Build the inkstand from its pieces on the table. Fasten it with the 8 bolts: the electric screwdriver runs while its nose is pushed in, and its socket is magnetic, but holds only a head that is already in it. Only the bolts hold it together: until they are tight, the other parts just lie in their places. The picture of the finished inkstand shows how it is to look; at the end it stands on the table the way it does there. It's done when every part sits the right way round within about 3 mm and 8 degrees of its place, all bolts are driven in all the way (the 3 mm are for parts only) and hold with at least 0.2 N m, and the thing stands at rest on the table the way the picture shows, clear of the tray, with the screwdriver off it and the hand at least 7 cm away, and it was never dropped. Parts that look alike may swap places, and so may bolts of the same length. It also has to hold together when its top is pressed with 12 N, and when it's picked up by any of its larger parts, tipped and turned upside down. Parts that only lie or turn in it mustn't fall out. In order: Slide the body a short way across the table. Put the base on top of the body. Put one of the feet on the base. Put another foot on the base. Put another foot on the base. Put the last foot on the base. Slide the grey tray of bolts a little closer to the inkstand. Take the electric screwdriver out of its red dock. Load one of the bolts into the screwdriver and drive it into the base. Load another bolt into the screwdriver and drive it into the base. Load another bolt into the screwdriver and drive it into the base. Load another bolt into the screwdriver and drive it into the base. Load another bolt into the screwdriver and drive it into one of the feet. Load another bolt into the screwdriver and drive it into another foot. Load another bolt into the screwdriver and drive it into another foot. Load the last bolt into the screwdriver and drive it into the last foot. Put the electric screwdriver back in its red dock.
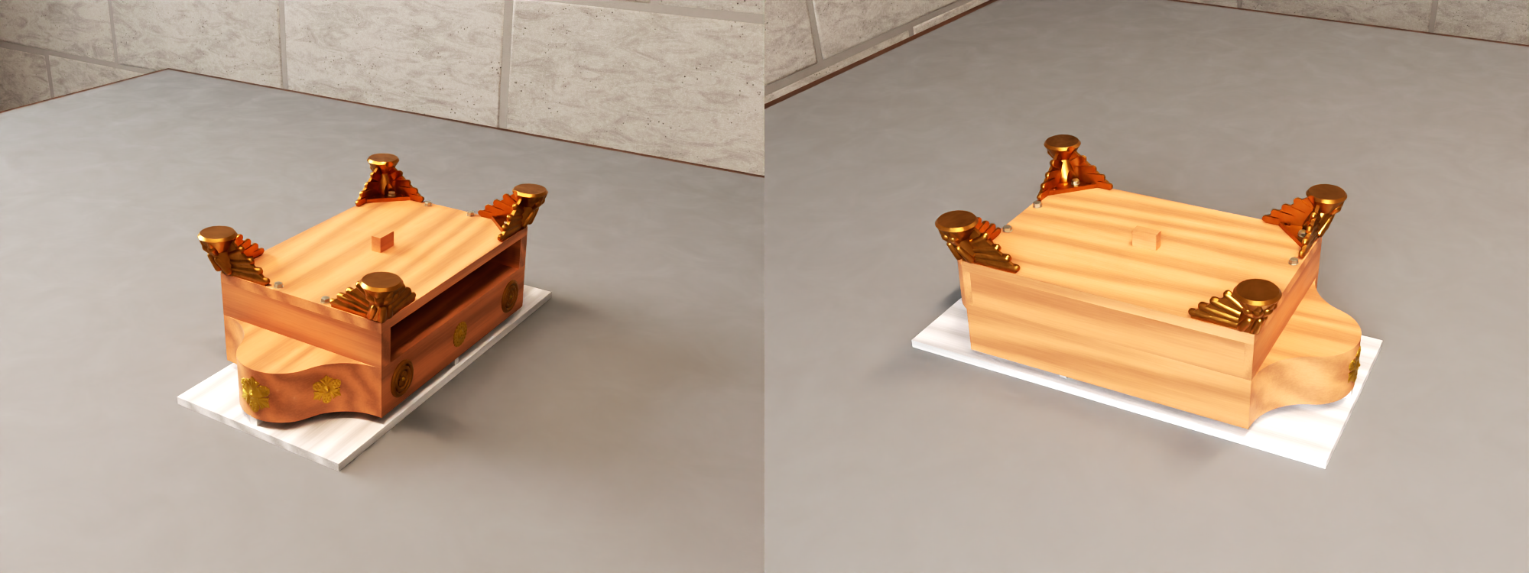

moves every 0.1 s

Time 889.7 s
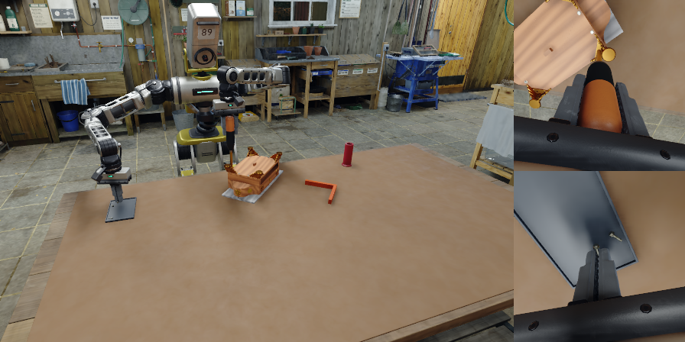C526 R369657510500600499400500498002e331597571 L475601539500600500404500471033e524556591

hold
hold
hold
hold
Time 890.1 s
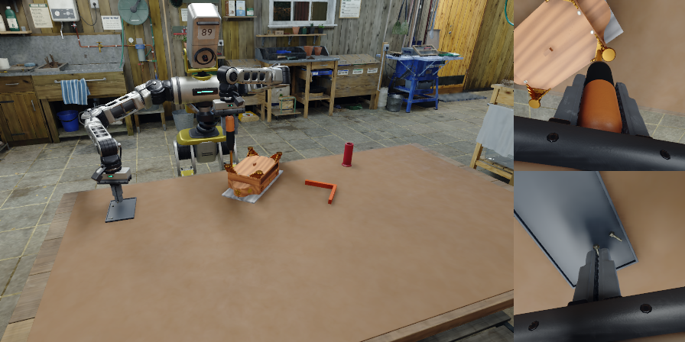C526 R369657510500600499400500498002e331597571 L475601539500600500405500470033e524556591

hold
hold
hold
hold
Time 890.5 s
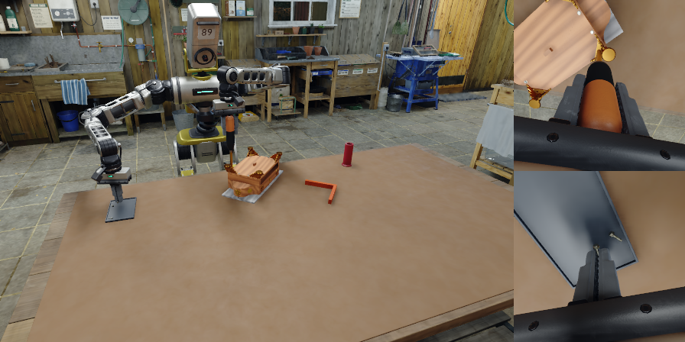C526 R369657510500600499400500498002e331597571 L475601539500600500404500471033e524556591

hold
Le503523495
hold
hold
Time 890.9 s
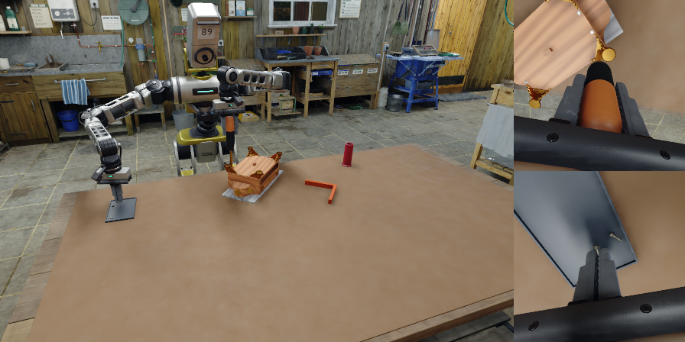C526 R369657510500600499400500498002e331596571 L475601539500600500404500471033e525561589

hold
hold
hold
hold
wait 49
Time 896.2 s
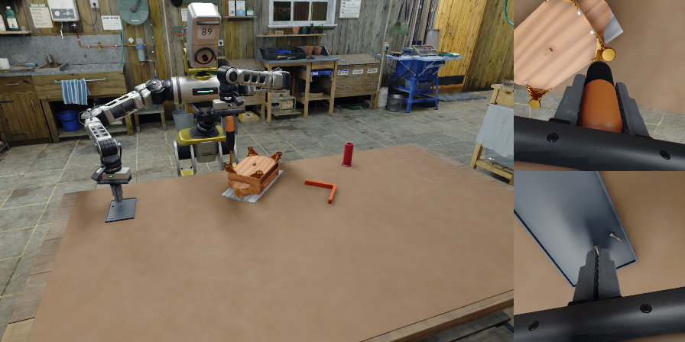C526 R369657510500600499400500498002e331596571 L475601539500600499404500471033e525561589

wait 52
R500498500
R500493500 L500505500
R503487501500498499500 L500500500
R507482503500496496500 L500493499
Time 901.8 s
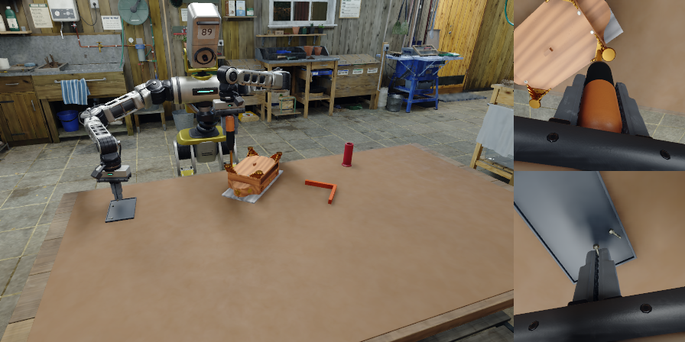C526 R369654510501600499400501497002e330596571 L475601539500600500404500471033e525561589

R516482507499491491500 L499483499
R528485512498484485500 L498470499e493479503
R539488517496477480500 L493465501e489472504
R546489520494474476500 L485470503e486472504
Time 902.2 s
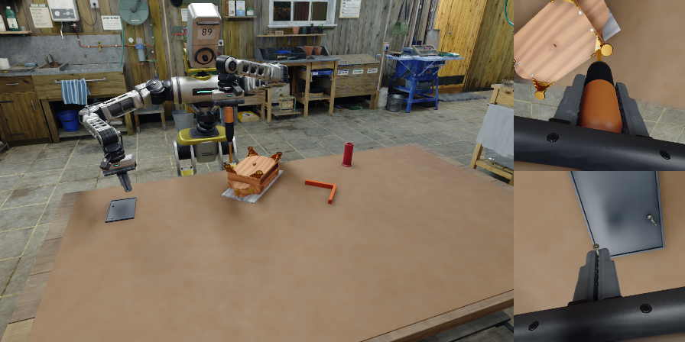C526 R380648515521598498405520474002e327594574 L473590539500600500404500471033e521553590

R549489522492473474500 L475480507e482477501
R549490523489473473500 L463491511
R549491525486474473500 L456499514
R549490525484476473500 L455501514
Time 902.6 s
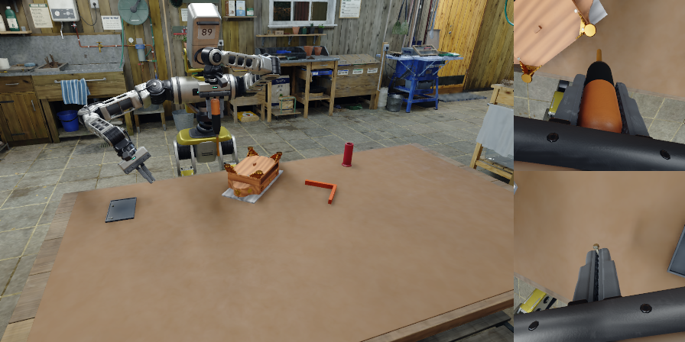C526 R402643525556583499436543436002e323595580 L459586543500600500404500472033e513547589

R549489525482478473500 L463501512
R548488524479479472500e498510507 L475500509
R547488524477482472500 L486499505
R546488524476485472500
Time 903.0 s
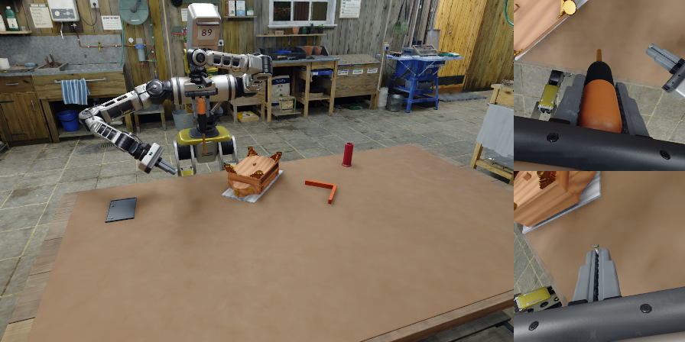C526 R422638535584554501477536410002e323600583 L447586547500600500404500472033e505546587

R545488524476487474500 L499499501
R542489522476490476500
R538490519479493480500
R531492514485496485500
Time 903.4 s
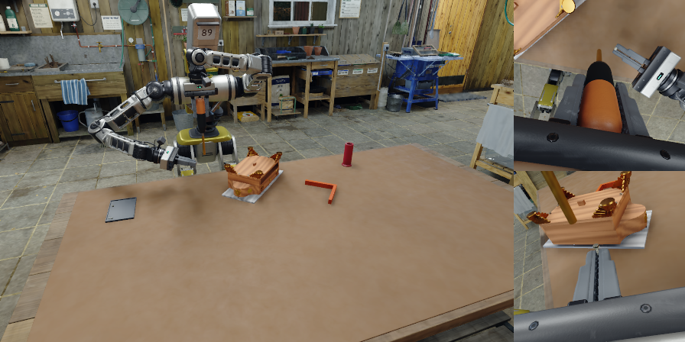C526 R440633544598522502500507400002e329615586 L447586548500600500404500472033e505546587

R523494508492498492500
R515496503497499497500
R508498501
hold
